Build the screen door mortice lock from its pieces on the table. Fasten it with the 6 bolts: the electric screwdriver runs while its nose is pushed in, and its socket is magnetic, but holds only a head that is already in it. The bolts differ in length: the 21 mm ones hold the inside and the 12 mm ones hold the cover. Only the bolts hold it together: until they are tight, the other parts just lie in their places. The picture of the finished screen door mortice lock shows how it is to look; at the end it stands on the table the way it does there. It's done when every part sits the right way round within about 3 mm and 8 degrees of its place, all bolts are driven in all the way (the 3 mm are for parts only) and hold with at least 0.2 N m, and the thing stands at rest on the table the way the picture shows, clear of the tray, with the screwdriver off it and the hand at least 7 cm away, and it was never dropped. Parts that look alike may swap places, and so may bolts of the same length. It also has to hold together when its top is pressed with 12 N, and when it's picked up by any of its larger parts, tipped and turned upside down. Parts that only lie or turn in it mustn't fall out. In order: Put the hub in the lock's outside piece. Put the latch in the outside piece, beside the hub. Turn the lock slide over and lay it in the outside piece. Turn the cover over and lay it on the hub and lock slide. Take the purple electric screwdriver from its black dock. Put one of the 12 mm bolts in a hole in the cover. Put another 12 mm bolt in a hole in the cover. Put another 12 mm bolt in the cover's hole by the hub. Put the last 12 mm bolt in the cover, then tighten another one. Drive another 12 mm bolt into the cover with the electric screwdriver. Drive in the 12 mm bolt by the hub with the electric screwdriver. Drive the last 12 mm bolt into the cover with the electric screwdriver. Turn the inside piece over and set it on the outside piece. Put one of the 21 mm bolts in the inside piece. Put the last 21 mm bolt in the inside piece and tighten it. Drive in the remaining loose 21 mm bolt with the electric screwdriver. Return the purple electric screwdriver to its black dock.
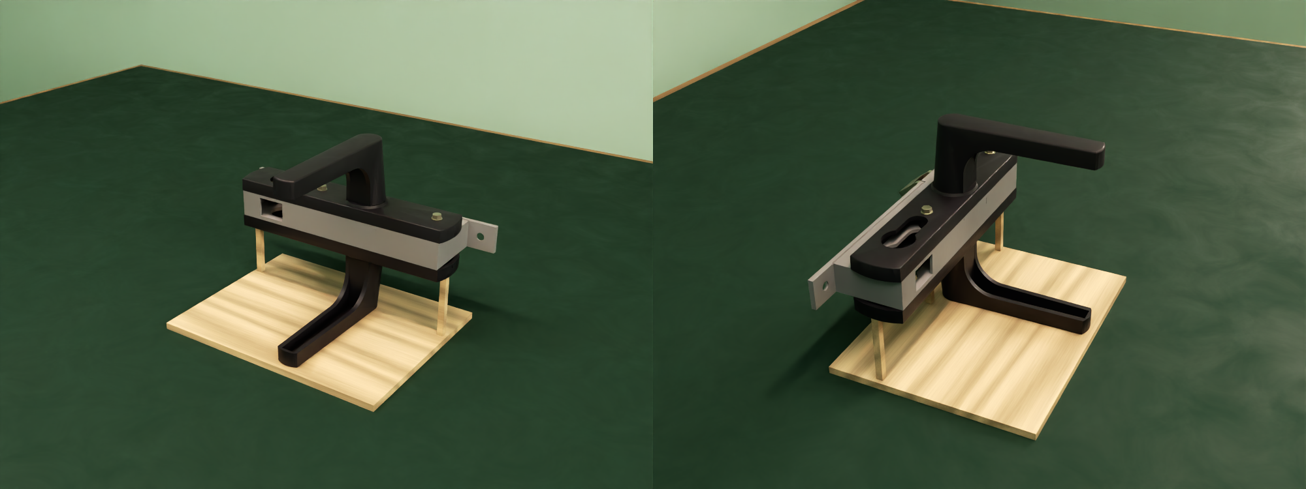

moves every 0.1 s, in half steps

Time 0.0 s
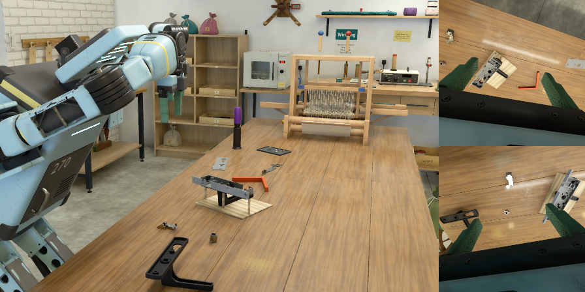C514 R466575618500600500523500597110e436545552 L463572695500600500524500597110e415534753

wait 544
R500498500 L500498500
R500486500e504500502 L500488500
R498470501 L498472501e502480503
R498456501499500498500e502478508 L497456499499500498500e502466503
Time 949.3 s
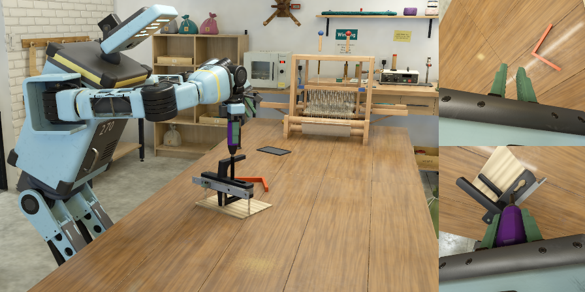C514 R514602658502600500527499404034e459561604 L535596746555582486419549469018e465574815

R499504498 L489502502502500508500
R499498498 L477504504505500516500
R500484500 L459506506506500526500
R498470501 L444510508508500537500
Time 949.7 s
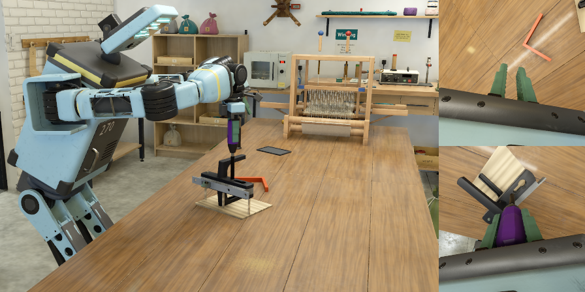C514 R514600658502600500527500404034e459560603 L528597747542590489412538471018e466574815

R494446501500502500500 L432510510511500545500
R487438505500508500500e496456505 L424510513513500548500
R474440515500518500500e492448502 L428508513512500544500
R455452527500528500500e487446498 L441506510511500538500e509486492
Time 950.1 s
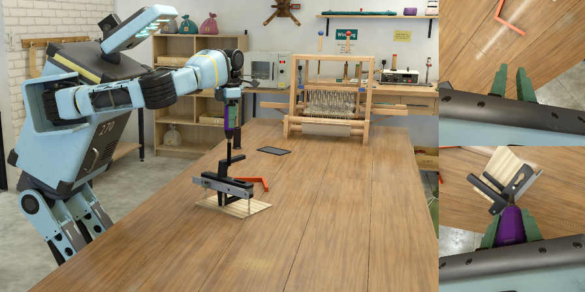C514 R509588660502600500518499402034e458552604 L513598749511599497404510473018e469573812

R434468537500540500500e486452492 L459504506506500526500
R419486544501550502500 L476504503505500516500
R410494549501556502500 L488502503502500508500
R406508549501558502500e495486499 L491506501501500506500
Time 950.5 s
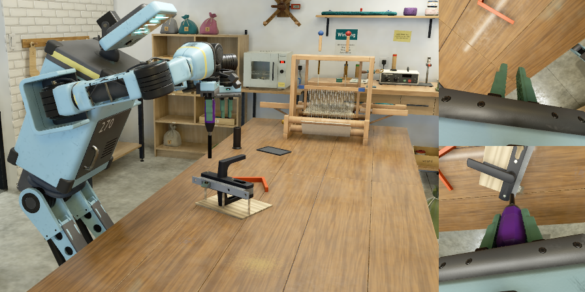C514 R492586669502600499480500402034e456545603 L508600750500600501404500473018e469570812

R416502546501552502500 Le504496502
R430500539501542502500e496480509
R452510524499530503500 Le505512501
R474490515500518500500
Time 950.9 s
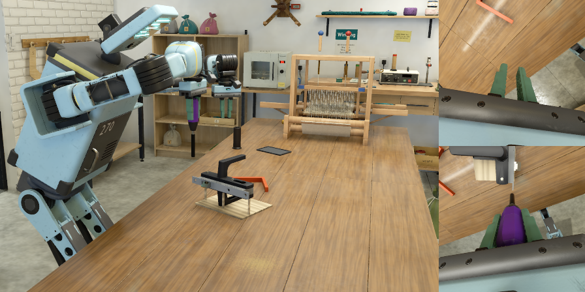C514 R479586676501600499454500411034e455541604 L508599750500600500404500473018e470570812

R485496509501510502500 L500498500500500500500
R494500506 L500504500
R499498503500502500500
hold
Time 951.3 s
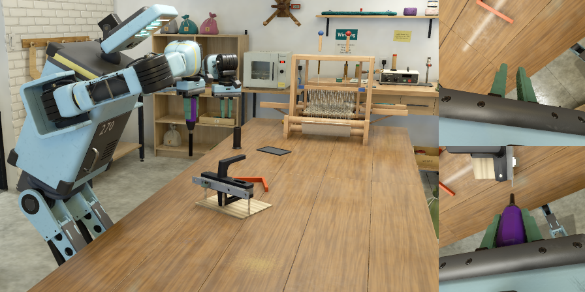C514 R478586678500600499451499413034e456541605 L508599750500600501404500473018e470569812

hold
hold
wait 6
B500502500
B500504500
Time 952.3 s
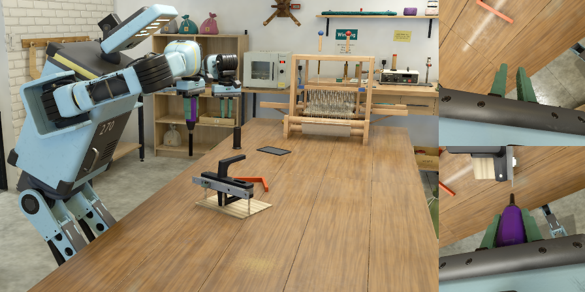C514 R478586678500600499451500413034e456541605 L508599750500600501404500473018e470569812

B500506500
B500508500
B500509500
B500511500
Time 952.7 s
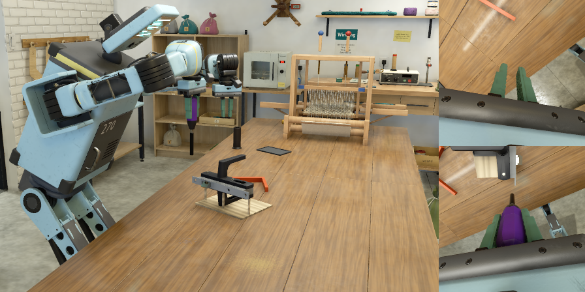C514 R478586681500600499451500413034e456541608 L509599753500600501404500473018e471569815

B500513500
B500515500
B500516500
B499518500
